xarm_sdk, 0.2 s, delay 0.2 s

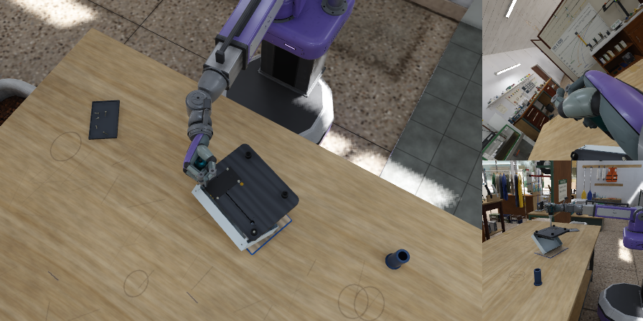R 759 224 338, 28 96 -2, 96 -28 9, 0, tips 35 65 102, 18 32 74, 6 29 74, -8 26 68, -19 28 69. Base. Camera 1023 477 1300, -33 -22 -92, -53 85 -2
arm.set_servo_cartesian([759.2, 224.3, 338.4, 105.4, -84.7, 148.1])
arm.set_gripper_position(0)
arm.move_thumb(34.6, 65.4, 101.7)
arm.move_index(18.1, 31.9, 74.3)
arm.move_middle(5.8, 28.8, 74.1)
arm.move_ring(-8.5, 25.6, 68.2)
arm.move_little(-19.0, 27.5, 68.6)
base.move(0.0, 0.0, 0.0)

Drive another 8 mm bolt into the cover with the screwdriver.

arm.set_servo_cartesian([759.4, 224.1, 335.2, 99.5, -85.0, 153.9])
arm.move_thumb(33.1, 67.2, 100.8)
arm.move_index(18.6, 31.4, 73.3)
arm.move_middle(6.0, 28.8, 73.8)
arm.move_ring(-8.7, 25.7, 64.3)
arm.move_little(-18.2, 26.6, 51.6)
base.move(0.1, 0.0, 0.0)
